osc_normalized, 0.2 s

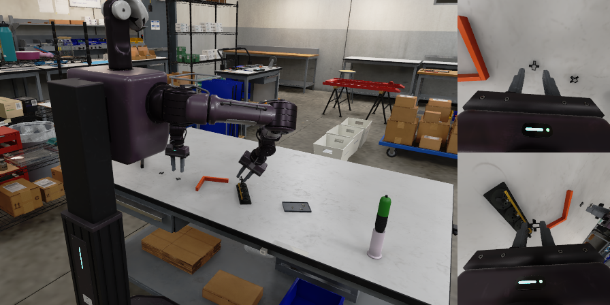R 508 -193 103, 6 56 -83, -30 80 52, 24. L 491 167 56, 0 0 -100, -24 97 0, 36. Base. Camera -655 -864 719, 79 51 -35, 55 -84 2

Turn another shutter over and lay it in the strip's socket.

[0.081, -0.144, -0.065, -0.147, 0.171, -0.299, 0.78, 0.005, 0.003, -0.072, 0.007, -0.003, 0.004, 0.35, 0.000, 0.000, 0.000]
